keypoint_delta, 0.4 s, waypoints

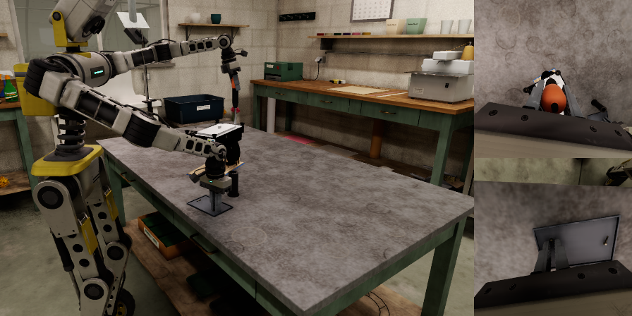R -74 561 1111, -1 100 0, -78 -1 63, 10. L -3 206 1628, 24 97 8, 34 0 -94, 34. Base. Camera 1336, 0 32 95, 100 0 0

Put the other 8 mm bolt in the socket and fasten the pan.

R499501498503500496496500502 L500499500497500509503500490 B500500500
